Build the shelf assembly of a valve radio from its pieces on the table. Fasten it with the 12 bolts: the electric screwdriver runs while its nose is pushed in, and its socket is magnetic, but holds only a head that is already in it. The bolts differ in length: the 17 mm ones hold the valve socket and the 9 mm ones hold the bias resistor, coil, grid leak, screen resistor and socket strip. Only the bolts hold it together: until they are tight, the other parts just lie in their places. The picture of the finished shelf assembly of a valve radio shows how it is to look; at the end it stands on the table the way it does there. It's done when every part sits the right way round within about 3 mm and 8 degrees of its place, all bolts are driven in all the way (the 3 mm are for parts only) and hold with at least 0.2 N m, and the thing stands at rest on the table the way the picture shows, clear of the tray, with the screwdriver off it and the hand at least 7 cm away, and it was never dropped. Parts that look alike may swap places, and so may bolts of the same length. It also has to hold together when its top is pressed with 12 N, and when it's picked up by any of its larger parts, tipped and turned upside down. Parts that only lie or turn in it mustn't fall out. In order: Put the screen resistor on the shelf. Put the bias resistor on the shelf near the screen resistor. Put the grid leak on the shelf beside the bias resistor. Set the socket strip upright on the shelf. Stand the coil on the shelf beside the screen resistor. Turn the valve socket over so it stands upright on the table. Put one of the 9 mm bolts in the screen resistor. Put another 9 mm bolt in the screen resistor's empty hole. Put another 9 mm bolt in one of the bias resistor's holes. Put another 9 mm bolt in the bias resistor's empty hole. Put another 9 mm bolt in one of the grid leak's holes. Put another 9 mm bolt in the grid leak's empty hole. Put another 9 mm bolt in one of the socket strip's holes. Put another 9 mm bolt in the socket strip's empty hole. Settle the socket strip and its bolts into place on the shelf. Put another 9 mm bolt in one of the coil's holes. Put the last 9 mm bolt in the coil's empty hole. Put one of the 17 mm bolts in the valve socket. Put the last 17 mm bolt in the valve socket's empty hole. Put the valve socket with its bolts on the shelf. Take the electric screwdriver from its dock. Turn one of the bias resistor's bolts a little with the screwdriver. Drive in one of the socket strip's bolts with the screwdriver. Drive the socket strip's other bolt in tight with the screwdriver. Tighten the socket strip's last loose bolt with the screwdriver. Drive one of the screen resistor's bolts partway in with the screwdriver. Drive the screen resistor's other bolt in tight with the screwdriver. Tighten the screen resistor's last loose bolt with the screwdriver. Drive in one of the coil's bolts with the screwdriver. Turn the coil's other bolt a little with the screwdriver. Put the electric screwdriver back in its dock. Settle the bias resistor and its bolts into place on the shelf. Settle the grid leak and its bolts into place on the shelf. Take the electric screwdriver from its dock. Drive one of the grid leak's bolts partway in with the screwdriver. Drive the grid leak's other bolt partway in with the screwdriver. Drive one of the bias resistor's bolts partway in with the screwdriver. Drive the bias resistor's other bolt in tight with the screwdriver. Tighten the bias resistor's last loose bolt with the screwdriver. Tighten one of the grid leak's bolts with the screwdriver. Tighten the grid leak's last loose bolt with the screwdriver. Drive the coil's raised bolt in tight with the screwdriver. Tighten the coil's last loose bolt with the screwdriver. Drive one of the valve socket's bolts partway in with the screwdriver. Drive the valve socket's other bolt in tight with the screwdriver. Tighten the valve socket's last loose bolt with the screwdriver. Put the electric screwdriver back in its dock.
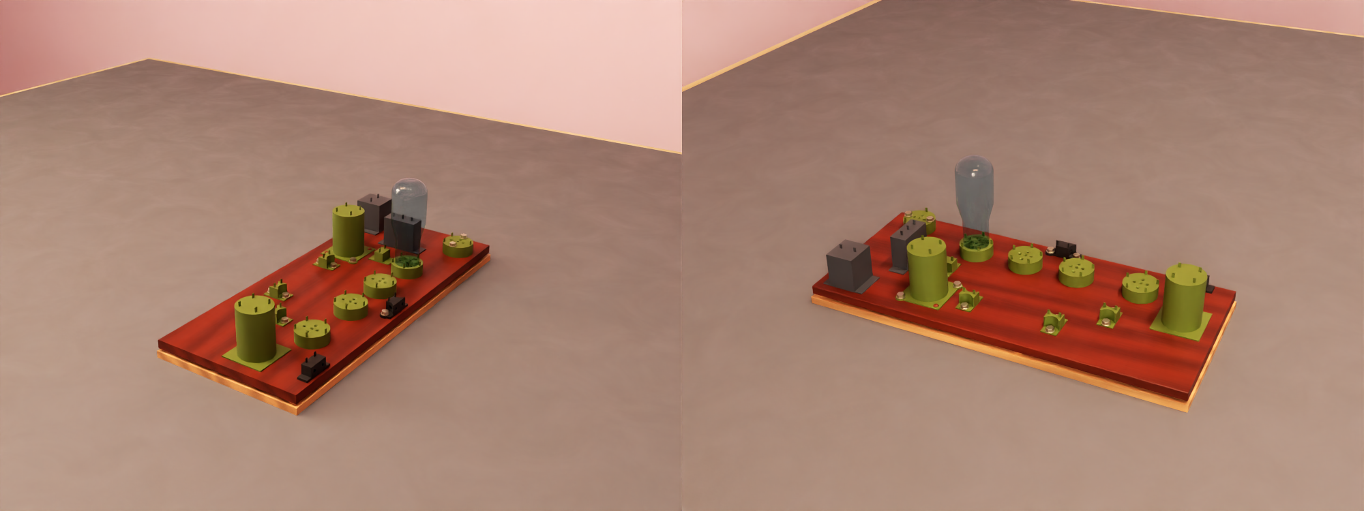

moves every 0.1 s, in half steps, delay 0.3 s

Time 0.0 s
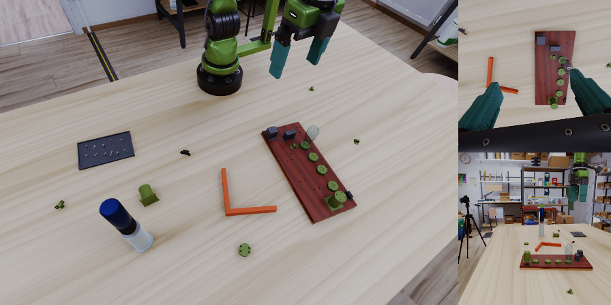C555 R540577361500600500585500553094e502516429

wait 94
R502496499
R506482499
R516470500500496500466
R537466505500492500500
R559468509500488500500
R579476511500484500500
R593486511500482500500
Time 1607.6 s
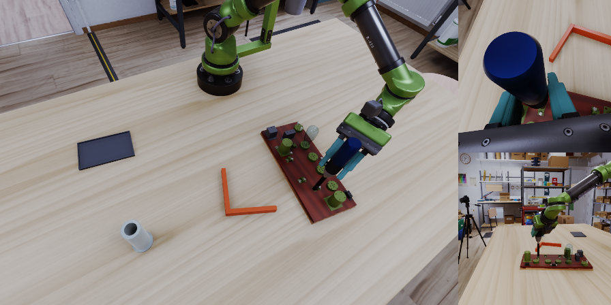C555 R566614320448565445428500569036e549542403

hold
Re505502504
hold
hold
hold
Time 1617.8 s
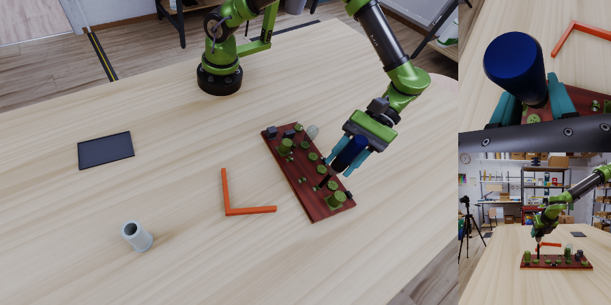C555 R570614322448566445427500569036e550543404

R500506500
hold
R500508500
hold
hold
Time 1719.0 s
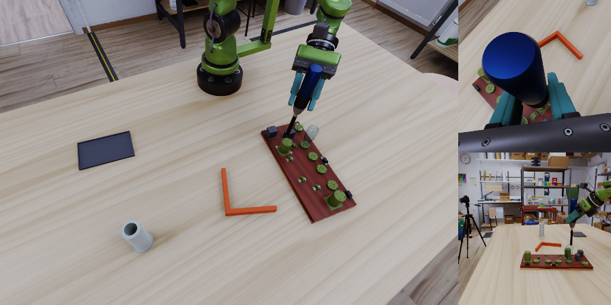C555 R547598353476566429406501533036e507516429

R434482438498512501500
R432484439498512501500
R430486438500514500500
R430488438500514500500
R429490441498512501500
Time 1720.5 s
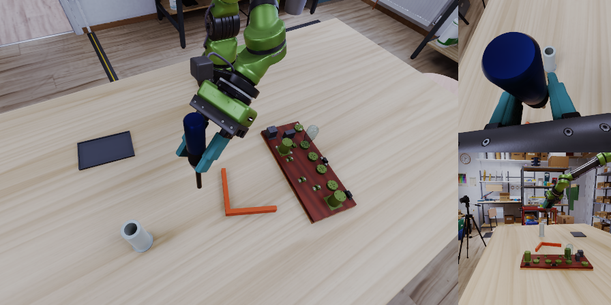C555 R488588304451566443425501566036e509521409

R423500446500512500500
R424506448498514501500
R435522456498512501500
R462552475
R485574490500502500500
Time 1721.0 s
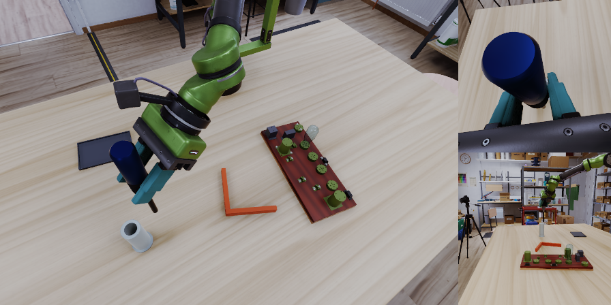C555 R467587289445566450434501575036e506528393

R496574497
R501564502
R503550501
R503536501
R503522501
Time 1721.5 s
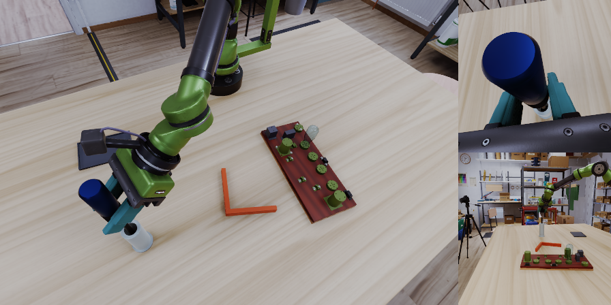C555 R457601283441566453438501579036e505536382

R501514502
hold
hold
R503498501
hold
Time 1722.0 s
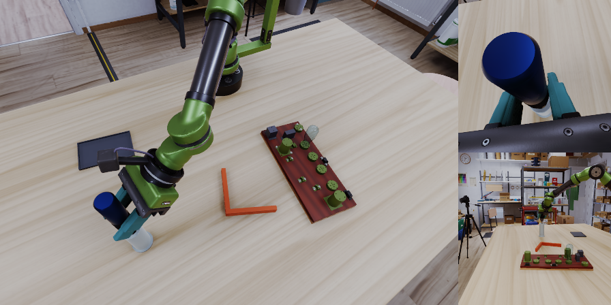C555 R457611283441566453438501579036e506539379

hold
R500502500
R499510498
R499516498
R501518497
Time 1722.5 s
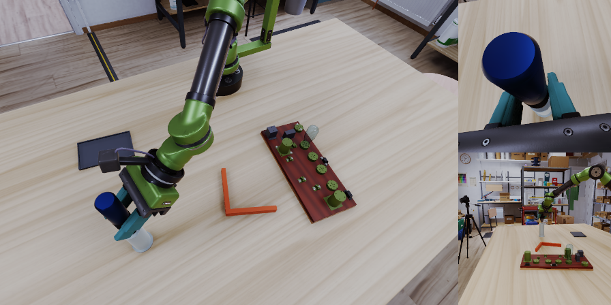C555 R457611283442566453438501579036e507539379

R502518499
R500514500
R500510500500500500520
hold
hold
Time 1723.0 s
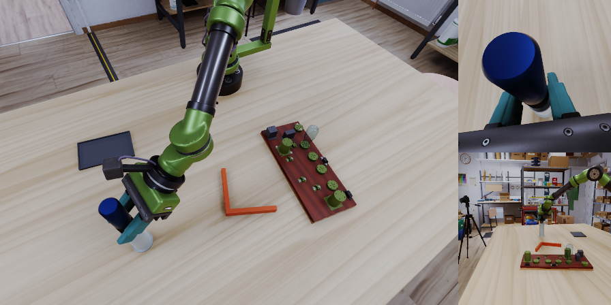C555 R457616283442566453438501579036e507541377

hold
hold
hold
hold
hold
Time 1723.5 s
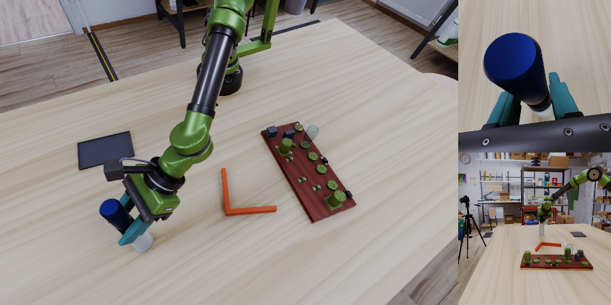C555 R457616283442566453438501579047e507542377

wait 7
R505498504
R515498510
R528496521
R540494531
R547492536
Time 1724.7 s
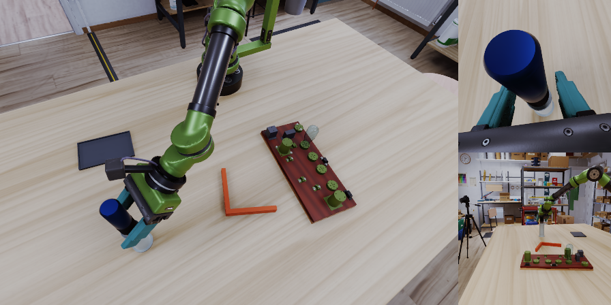C555 R458616284442566453438501579056e508542377

R548492538
R540490531
R528486521
R516488512
hold
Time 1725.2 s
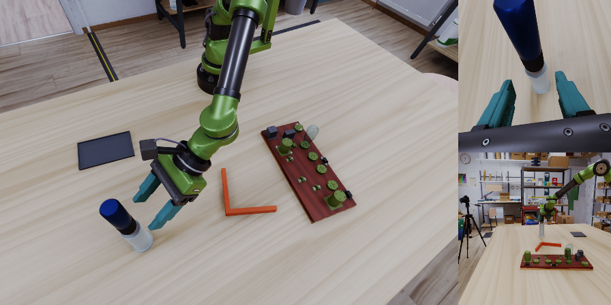C555 R469614292442566453438501579056e515536384

hold
hold
hold
Re493498499
hold
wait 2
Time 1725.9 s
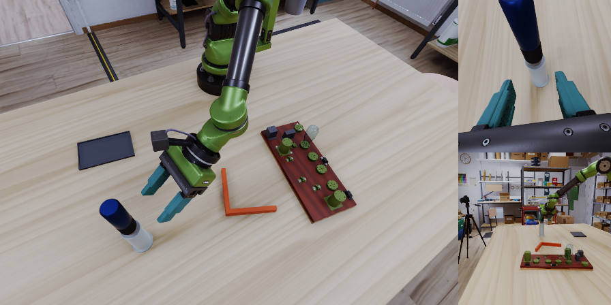C555 R472613294442566453438501579056e516534387

R500500500
hold
hold
hold
hold
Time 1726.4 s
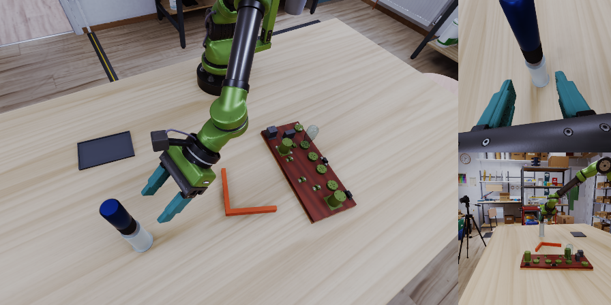C555 R472613294442566453438501579056e515534387

hold
hold
hold
hold
hold
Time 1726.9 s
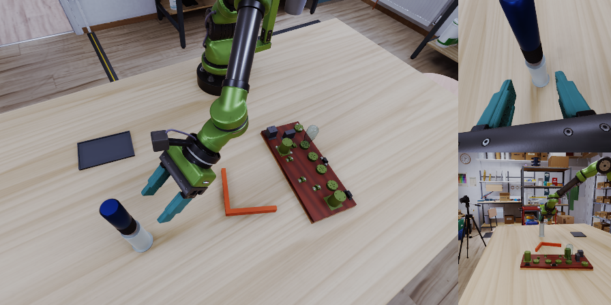C555 R472613294442566453438501579056e515534387

done
